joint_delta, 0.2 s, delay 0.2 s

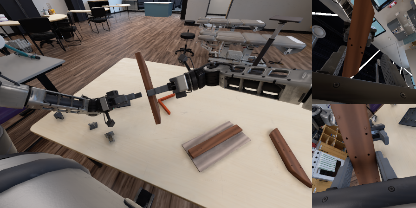R joints 93 8 -107 74 -6 48 -54, 396 179 251, -41 85 -34, 80 15 -58, 45. L joints 70 79 -117 101 39 72 64, 383 249 219, 40 -85 34, 80 14 -59, 67. Torso joints 394. Base. Head 25 45. Camera 114 34 509, 64 30 -71, 42 -91 0

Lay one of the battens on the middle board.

R545544449537468494546490 B500500500 E500500
